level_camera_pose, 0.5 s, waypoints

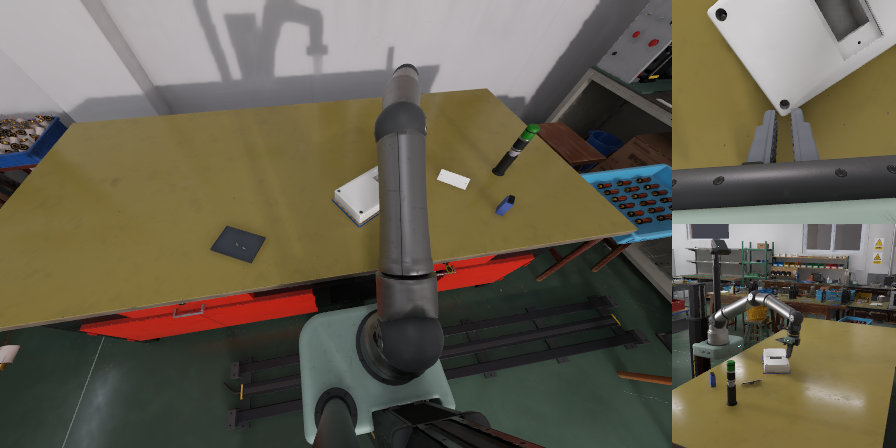R 218 540 702, 4 99 -17, -99 2 -14, 13. Base. Camera 643, 0 83 55, 100 0 0
R554635425504599483401502486013 B500500500

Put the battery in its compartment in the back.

R560636422510598481402506479054
